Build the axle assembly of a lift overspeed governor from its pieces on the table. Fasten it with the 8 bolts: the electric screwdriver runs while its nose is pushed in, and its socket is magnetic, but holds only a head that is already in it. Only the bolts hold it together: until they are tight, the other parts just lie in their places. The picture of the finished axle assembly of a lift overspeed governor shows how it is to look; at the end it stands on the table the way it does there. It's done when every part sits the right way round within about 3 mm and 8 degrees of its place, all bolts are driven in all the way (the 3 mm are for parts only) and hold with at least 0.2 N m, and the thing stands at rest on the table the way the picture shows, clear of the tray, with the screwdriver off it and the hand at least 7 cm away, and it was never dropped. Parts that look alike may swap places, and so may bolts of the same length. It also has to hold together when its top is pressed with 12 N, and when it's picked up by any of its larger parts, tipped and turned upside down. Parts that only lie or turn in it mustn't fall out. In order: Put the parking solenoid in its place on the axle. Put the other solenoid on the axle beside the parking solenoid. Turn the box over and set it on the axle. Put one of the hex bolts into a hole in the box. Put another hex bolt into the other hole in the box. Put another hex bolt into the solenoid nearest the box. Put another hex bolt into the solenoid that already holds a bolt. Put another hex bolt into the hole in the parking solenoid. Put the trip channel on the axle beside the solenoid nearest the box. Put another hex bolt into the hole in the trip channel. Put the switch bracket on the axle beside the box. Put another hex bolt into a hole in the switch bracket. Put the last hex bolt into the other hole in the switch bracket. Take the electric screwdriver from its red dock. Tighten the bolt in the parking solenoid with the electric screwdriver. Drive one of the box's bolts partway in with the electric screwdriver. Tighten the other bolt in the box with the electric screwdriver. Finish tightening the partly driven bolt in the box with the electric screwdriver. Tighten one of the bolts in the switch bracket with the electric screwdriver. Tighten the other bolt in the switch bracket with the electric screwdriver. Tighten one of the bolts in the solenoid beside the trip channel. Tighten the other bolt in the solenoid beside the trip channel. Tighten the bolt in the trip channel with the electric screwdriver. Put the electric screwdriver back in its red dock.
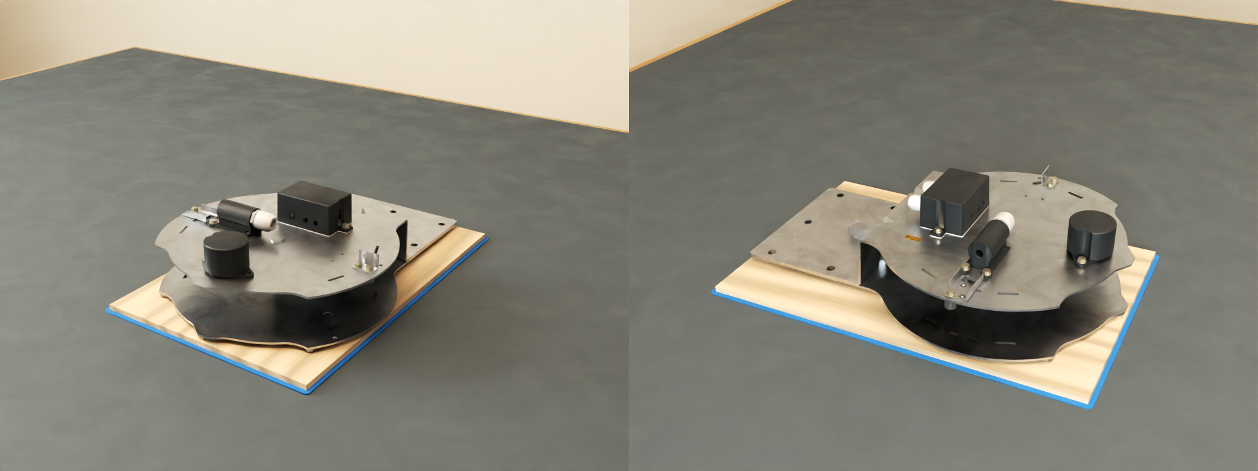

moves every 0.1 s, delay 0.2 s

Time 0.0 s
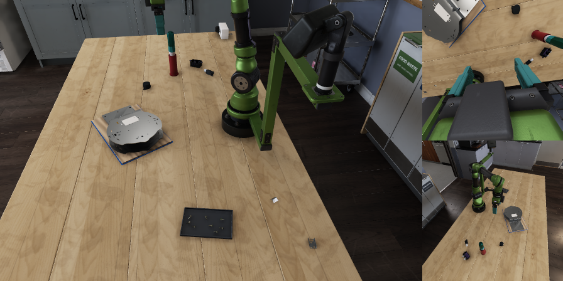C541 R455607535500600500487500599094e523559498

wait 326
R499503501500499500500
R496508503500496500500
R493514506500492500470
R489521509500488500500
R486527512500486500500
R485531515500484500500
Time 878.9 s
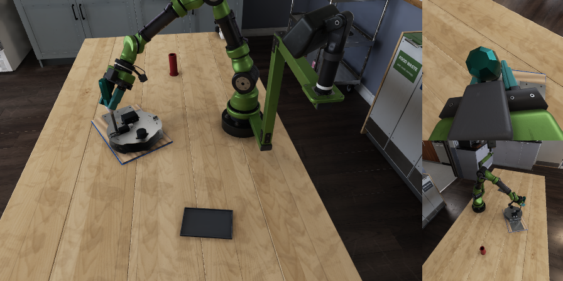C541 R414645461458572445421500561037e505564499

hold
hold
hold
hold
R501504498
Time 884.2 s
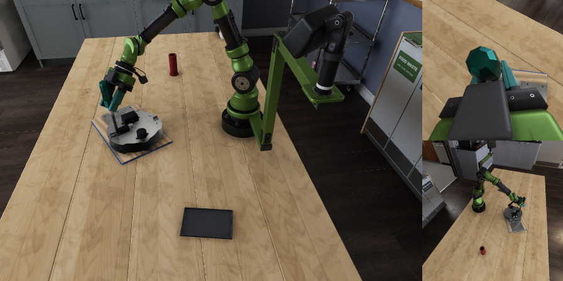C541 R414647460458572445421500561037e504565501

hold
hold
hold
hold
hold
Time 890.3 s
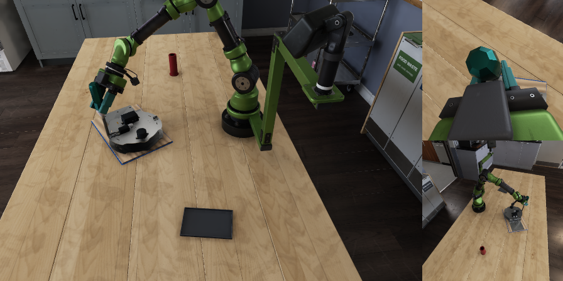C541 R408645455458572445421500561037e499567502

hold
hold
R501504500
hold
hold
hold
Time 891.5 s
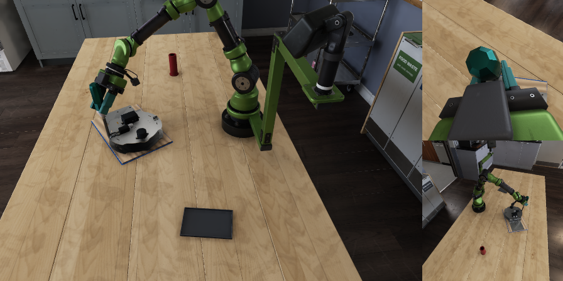C541 R408645455458572445421500561037e499567502

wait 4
Re499502506
hold
R500500501
hold
hold
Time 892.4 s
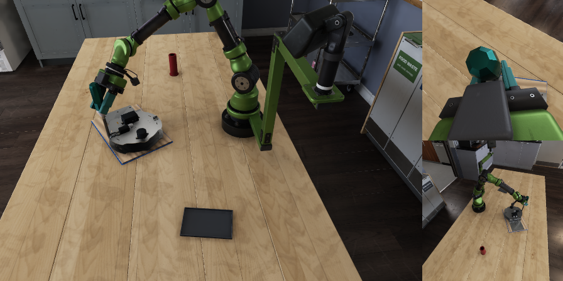C541 R408645455458572445421500561037e499568503

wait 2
R500501500
R500502500
R500503500
R500504500
R500505500
hold
R500504500
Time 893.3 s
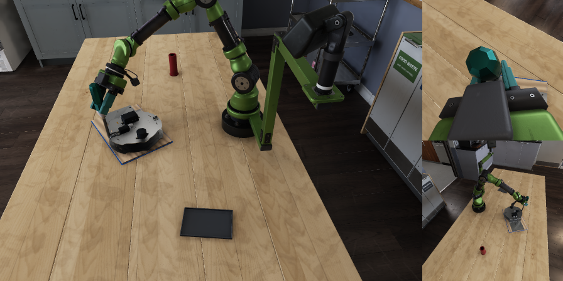C541 R408646455458572445421500561037e499568503

R500505500
hold
hold
R500505500
hold
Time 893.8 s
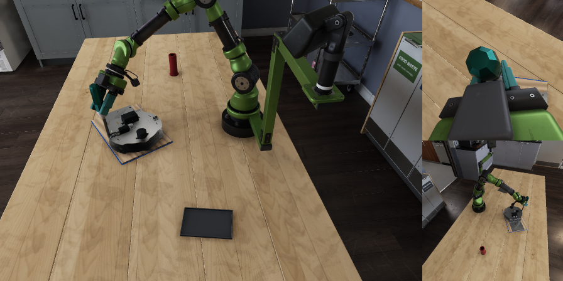C541 R408647455458572445421500561037e498568504

hold
hold
R500505500
hold
hold
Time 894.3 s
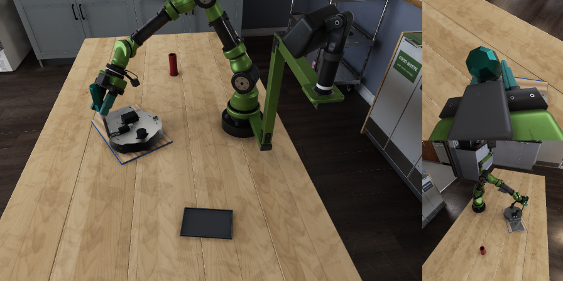C541 R408647455458572445421500561037e498568504

hold
hold
hold
hold
hold
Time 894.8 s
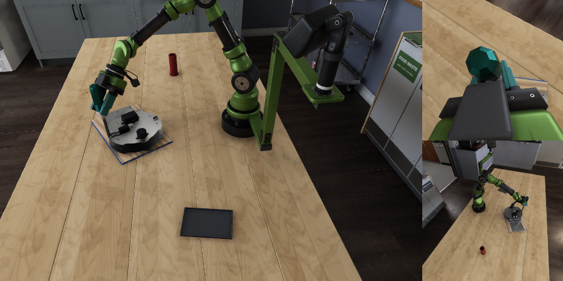C541 R408647455458572445421500561037e498568504

hold
hold
hold
R500504500
hold
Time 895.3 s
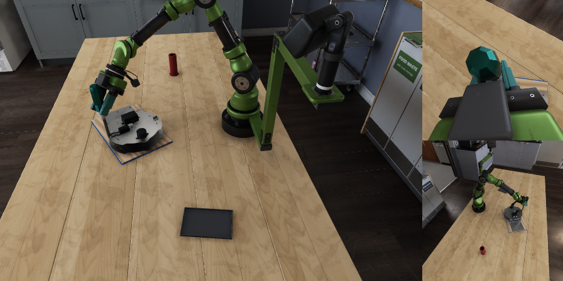C541 R408647455458572445421500561037e498568504

hold
hold
hold
hold
R500504500
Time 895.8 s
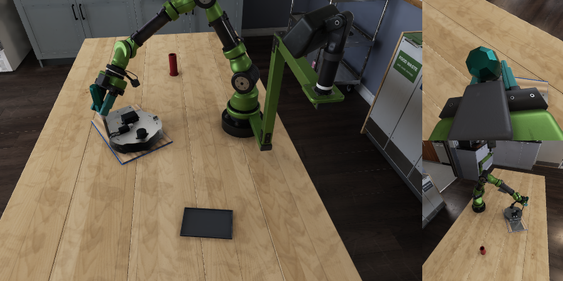C541 R408647455458572445421500561037e498568504

hold
hold
hold
hold
hold
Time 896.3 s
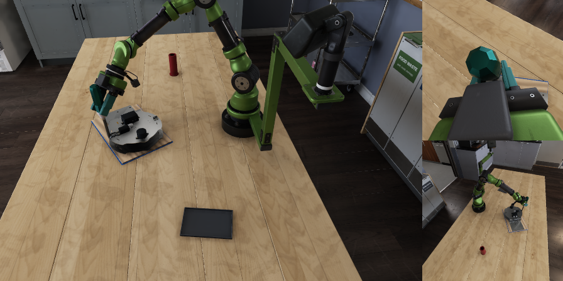C541 R408647455458572445421500561037e498568504

hold
hold
hold
hold
hold
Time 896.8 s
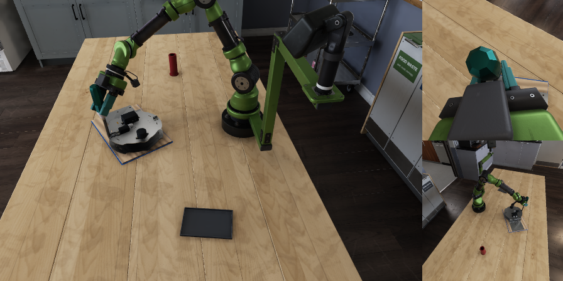C541 R408647455458572445421501561037e498568504

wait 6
Re497504513
hold
hold
hold
hold
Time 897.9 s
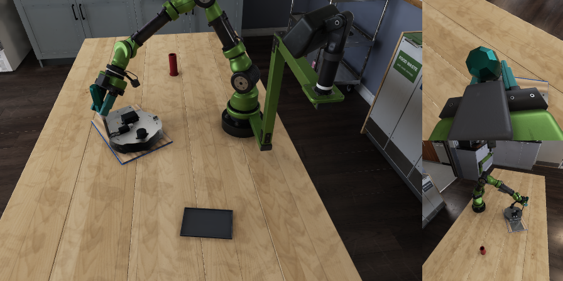C541 R408647455458572445421501561037e498569507

hold
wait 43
R500503500
R500497500
R500490500
R499484500
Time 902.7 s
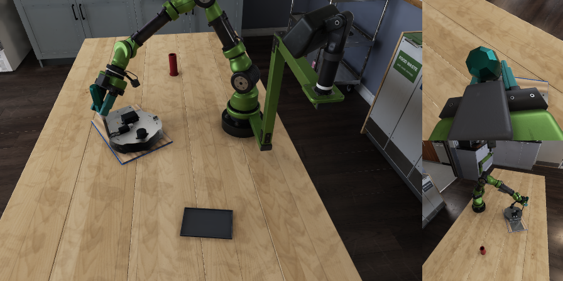C541 R408646455458572445421500561037e498569507

R497477501
R500482506500502500500
R503491514500504500500
R507493525500507500500
R510492534500509500500
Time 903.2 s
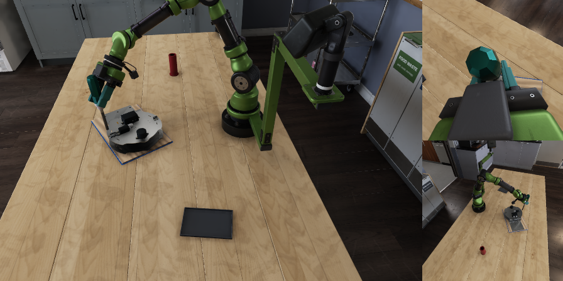C541 R408639459456573447423500564037e502566505

R512490540500510500500
R514489543500511500500
R514489546500512500500
R513490549500512500500
R513491550500512500500
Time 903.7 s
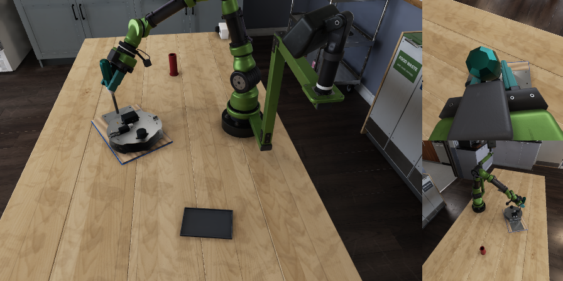C541 R415633483446573458439500579037e517561503

R513492549500512499500
R514492547500512499500
R517493546500513500500
R517493546500513500500
R516494547500512500500
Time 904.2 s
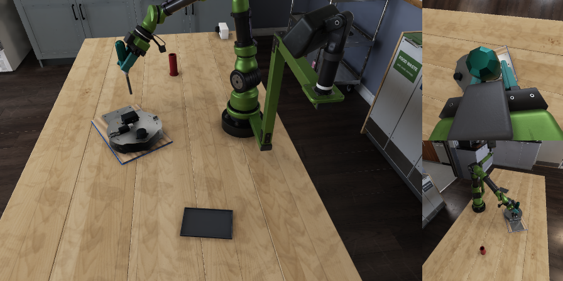C541 R422630507438573470457501590037e525559499

R514494547500512500500
R513493548500512500500
R514493549500512500500
R516496550500512500500
R516497550500513500500
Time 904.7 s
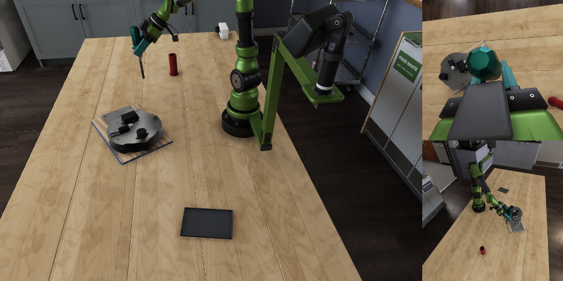C541 R431626536433573486481501598037e528559499

R516498549500513500500e495501505
R517498548500512500500
R518497550500513500500
R518498550501513500500
R516499547501513500500
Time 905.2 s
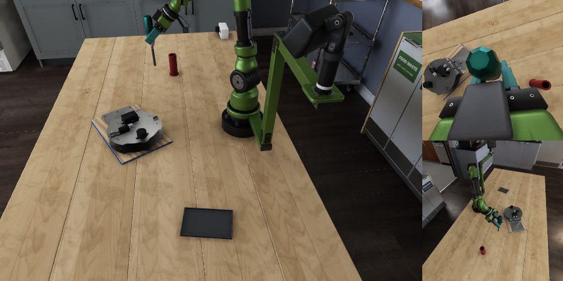C541 R439625561432573501503502600037e525559503

R516500549500513500500
R516500550500512500500e485506515
R515501547500512500500
R513500542500511500500
R513501536500510500500
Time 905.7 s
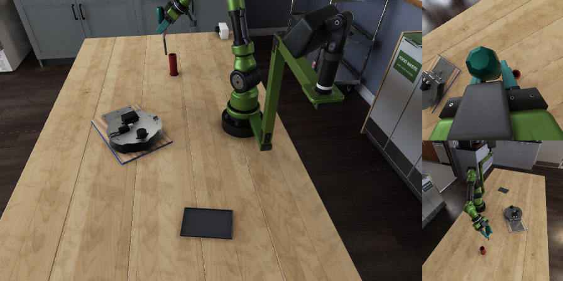C541 R448626587434573517526501597037e519562511

R510503528501507500500
R506506518501505500500e491504507
R504507510500503500500
R501504504
hold
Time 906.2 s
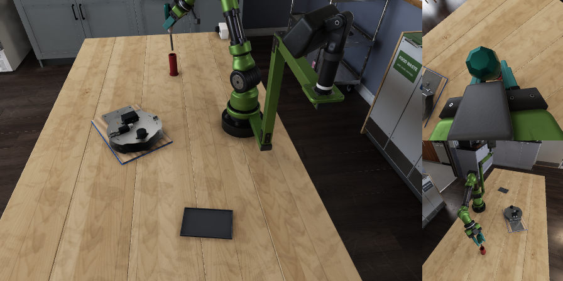C541 R452628601437573525538501593037e515565517

hold
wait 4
R500503500
R500509500
R500516500
R500520500
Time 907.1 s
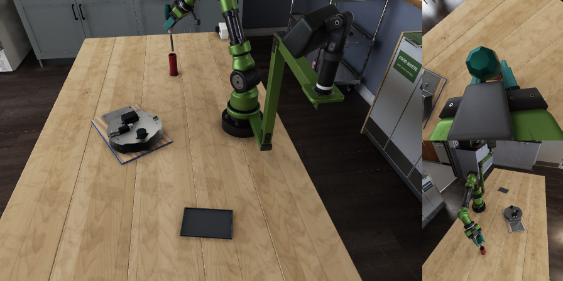C541 R452630602437573525538501593037e514565518

R500522500
R500523500
R500523500e490505505
R500523499
R499522499
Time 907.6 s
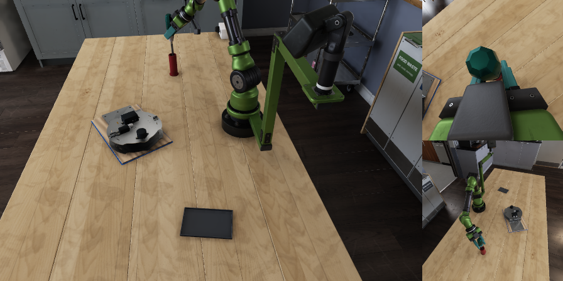C541 R452642602437573525538501593037e511567521

R500522500
R501518500
R501514499
R500508499
hold
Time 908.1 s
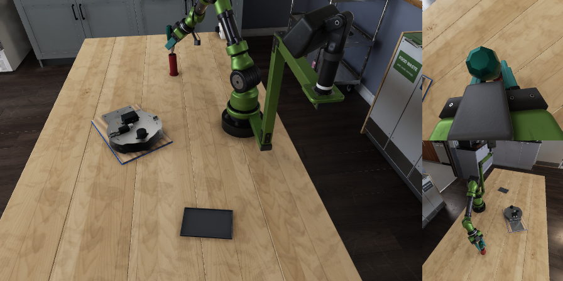C541 R452654601437573525538501593037e508570525

hold
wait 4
R500500500
R501501500
R501503500
R500504500
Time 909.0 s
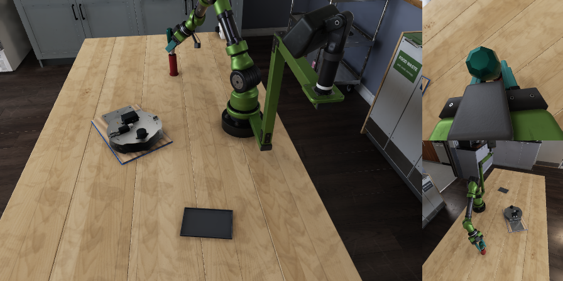C541 R452656601437573525538501593037e508570525

R500504500
R501504501
R501504501
R500503500
R500502499
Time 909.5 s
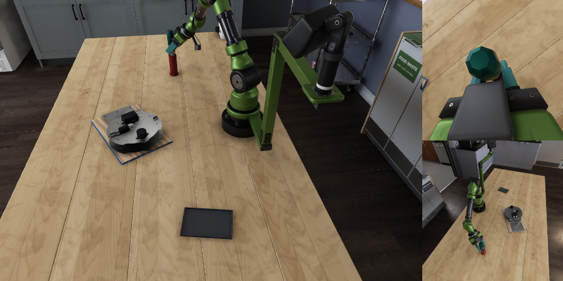C541 R452658601437573525538501593037e508571526

R500502500
R501502500
R501502500
R501502499
R500499500500500500500
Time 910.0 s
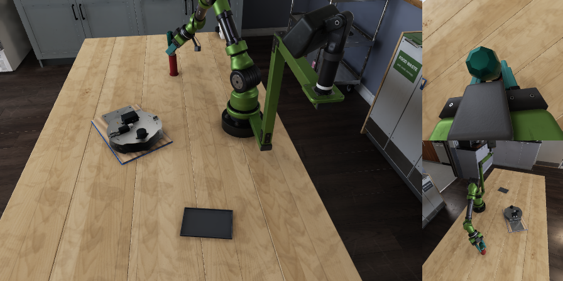C541 R452659601436573525538501593037e508572527

hold
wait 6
R500500500500500500524
hold
hold
hold
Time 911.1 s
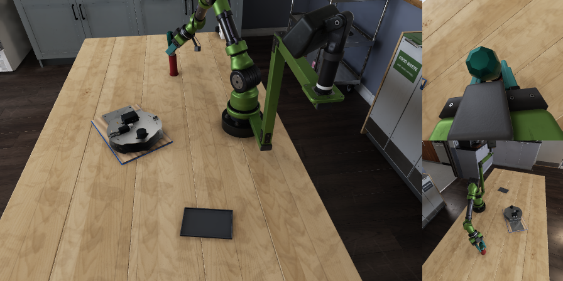C541 R452659601437573525538501593037e508572527

hold
hold
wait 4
R501499499
R505495498e499497494
R509489496
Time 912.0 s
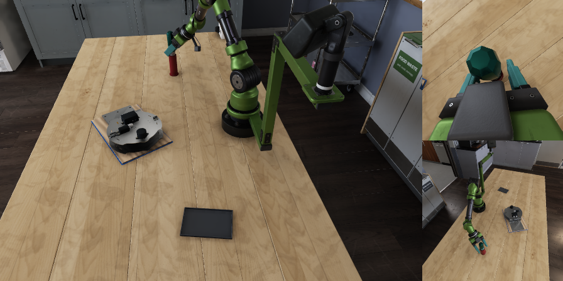C541 R452659601437573525538501593061e508571527

R514482494
R519479493
R519481494
R516485494
R511488495
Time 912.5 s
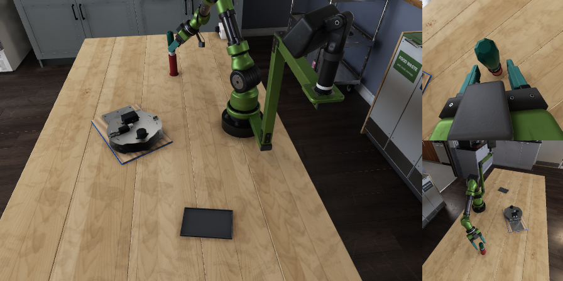C541 R460650598437573525538501593061e513566520

R507491497
hold
hold
hold
hold
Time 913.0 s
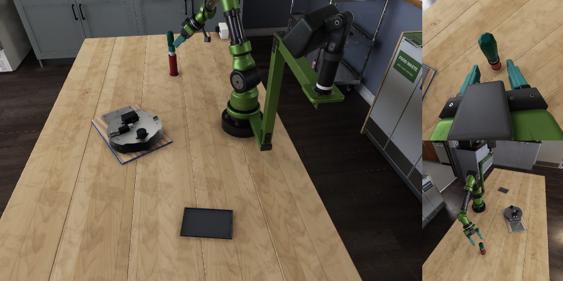C541 R464646597437573525538501593061e516565517

hold
hold
hold
hold
hold
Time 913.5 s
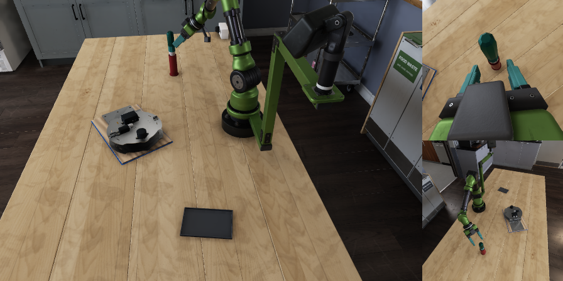C541 R464646597437573525538501593061e516565517

hold
hold
hold
hold
hold
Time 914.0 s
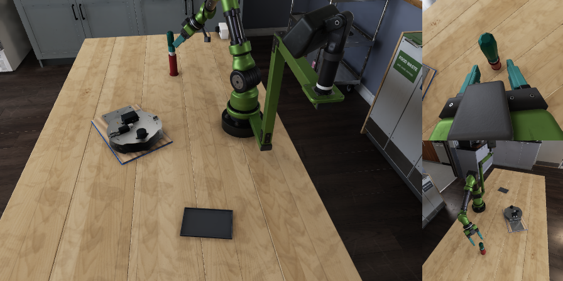C541 R464646597437573525538501593061e516565517

done
